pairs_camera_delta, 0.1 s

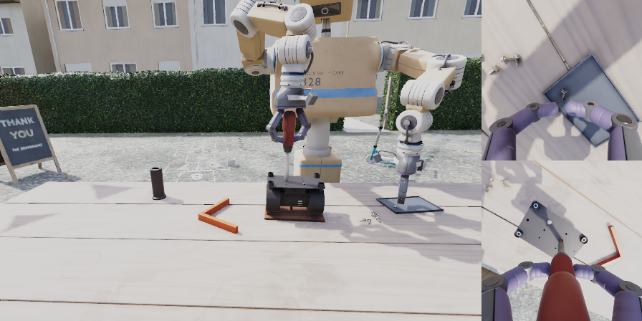R 128 -45 691, -2 96 29, -90 11 -42, 23, tips 0 -20 128, 0 20 128. L 470 121 747, 2 96 28, 54 -25 81, 8, tips 0 13 130, 0 -12 131. Base. Camera 366, -2 -96 -28

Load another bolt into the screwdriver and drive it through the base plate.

R: position x=+0 y=+8 z=+4 rotation rx=+0.4 ry=+0.0 rz=-0.1 grip=-14 thumb thumb_x=+0 thumb_y=+13 thumb_z=-5 index index_x=+0 index_y=-22 index_z=-9 | L: position x=+0 y=+0 z=+0 thumb thumb_x=+0 thumb_y=+0 thumb_z=+0 index index_x=+0 index_y=+0 index_z=+0
